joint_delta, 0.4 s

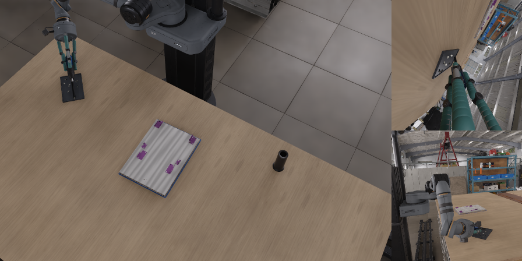R joints 26 58 71 84 17 99 10, 442 -292 64, 67 63 -40, -54 78 33, 30. Torso joints 702. Base. Camera 1207 813 1475, -46 -27 -84, -52 85 2

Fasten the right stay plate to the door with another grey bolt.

R498498498504503496558479 B500500500
